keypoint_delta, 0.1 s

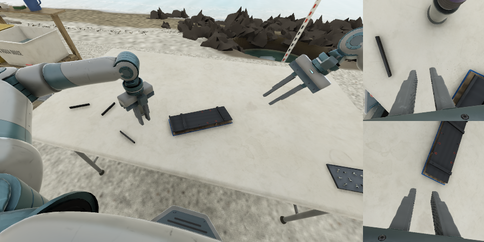R 367 385 443, -49 87 11, -44 -35 83, 30. L -170 485 411, 0 100 0, 66 0 75, 26. Base. Head 14 50. Camera 1322, 0 77 64, 100 0 0

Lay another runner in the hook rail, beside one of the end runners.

R500500500500500500500500500 L464505507496500501500499498 B500500500 E499500
